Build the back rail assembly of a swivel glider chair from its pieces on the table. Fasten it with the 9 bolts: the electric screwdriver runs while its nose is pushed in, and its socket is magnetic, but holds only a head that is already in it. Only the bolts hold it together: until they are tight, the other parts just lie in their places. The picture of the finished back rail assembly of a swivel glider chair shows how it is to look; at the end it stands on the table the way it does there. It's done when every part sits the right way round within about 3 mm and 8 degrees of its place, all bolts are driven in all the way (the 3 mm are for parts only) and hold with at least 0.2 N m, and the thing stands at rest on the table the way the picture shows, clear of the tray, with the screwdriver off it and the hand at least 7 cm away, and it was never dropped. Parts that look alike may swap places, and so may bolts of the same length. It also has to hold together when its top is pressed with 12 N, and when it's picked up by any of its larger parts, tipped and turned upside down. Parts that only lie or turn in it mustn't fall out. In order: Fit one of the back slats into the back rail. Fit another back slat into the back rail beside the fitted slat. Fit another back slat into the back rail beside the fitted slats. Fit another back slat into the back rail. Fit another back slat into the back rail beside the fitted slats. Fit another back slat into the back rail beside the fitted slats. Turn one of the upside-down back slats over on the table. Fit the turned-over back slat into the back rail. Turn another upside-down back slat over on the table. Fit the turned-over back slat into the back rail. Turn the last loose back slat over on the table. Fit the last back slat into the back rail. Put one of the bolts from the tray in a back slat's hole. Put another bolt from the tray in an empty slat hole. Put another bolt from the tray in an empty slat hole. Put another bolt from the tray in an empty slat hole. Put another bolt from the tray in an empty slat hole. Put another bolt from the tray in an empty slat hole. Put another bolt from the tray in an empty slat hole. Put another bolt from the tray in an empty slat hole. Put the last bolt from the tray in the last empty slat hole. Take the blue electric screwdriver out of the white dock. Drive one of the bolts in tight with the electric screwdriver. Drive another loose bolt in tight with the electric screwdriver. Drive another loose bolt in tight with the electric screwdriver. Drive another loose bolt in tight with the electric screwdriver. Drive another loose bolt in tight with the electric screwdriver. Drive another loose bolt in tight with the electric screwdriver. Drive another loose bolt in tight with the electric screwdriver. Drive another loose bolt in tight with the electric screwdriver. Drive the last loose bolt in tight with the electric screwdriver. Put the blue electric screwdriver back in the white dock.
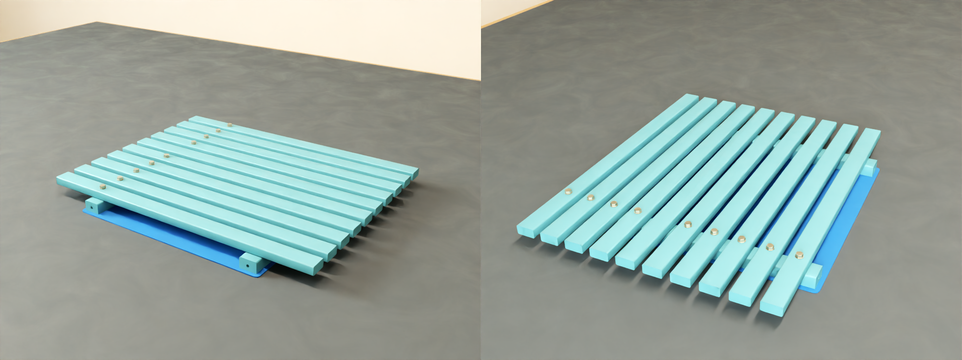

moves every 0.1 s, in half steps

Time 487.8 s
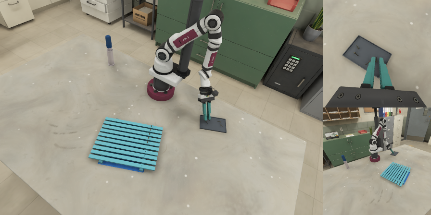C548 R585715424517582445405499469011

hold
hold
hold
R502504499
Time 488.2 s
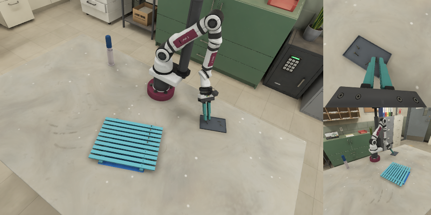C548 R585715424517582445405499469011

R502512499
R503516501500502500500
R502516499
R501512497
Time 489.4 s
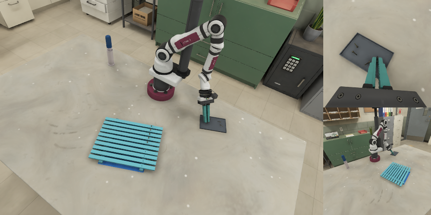C548 R585719424517582445405499470006

hold
hold
hold
hold
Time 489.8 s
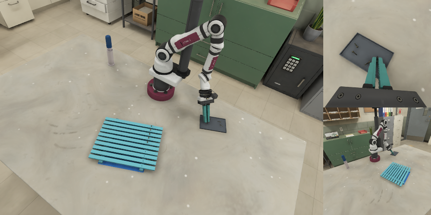C548 R585719424517582445405499470006

hold
hold
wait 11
R502494499
R500480500
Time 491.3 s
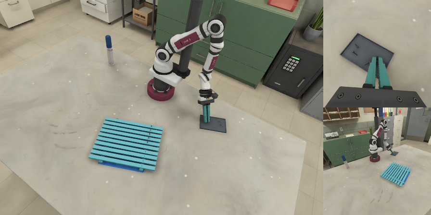C548 R585718424517582445405499470006

R497466497498502501500
R491456492497504503500
R478462482495510510500
R462478472490520516500
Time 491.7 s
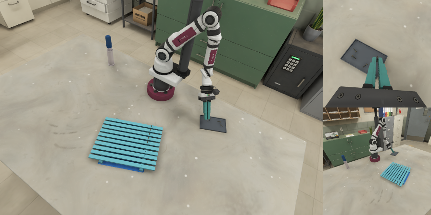C548 R582710422510581442403494475006

R446492462490532522500
R433496454491542526500
R426496450498552526500
R422494453503562522500
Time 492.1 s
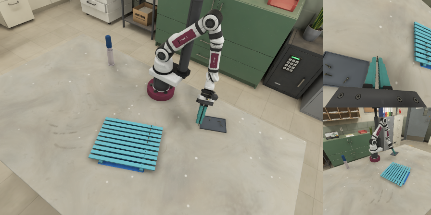C548 R568709412477578442403477508006

R424494457511570513500
R427496460516574505500
R435498462520572496500
R441496464521570487500
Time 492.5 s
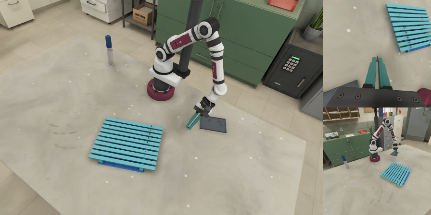C548 R553708404453584473420472553006

R443496466523570480500
R445498465523568474500
R445498465521564468500
R445498465518562463500
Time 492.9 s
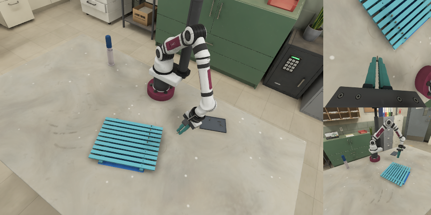C548 R542707397470595510449475582006

R444498463515560460500
R446496461511558455500
R445496459505556450500
R443496459501554449500
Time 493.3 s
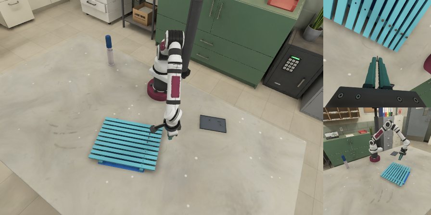C548 R530706389512597522480481596006

R439496460495552449500
R435498462490552447500
R433496460484552448500
R429496460478550450500
